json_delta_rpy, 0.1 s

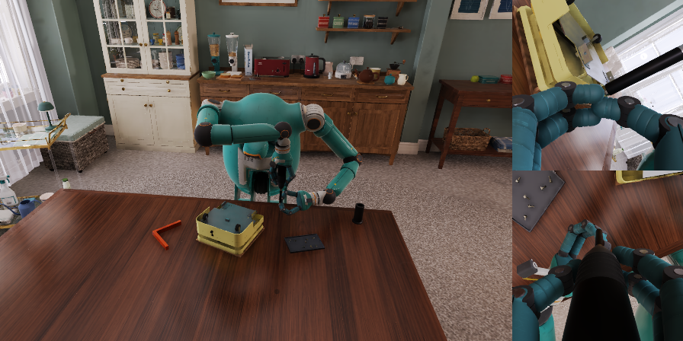R 292 113 223, -4 3 -100, -47 -88 -1, 22, tips 0 -20 145, 12 21 147, -12 18 146. L 291 105 108, 34 -94 -2, -52 -21 82, 0, tips 0 4 129, 12 -3 130, -12 -4 130. Base. Camera 1555 115 922, -89 -8 -46, -9 100 1

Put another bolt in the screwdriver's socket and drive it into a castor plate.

{"right": {"position": {"x": -0.2, "y": -0.5, "z": 0.1}, "rotation": {"roll": 0.0, "pitch": 0.0, "yaw": 11.7}, "grip": 0.06}}
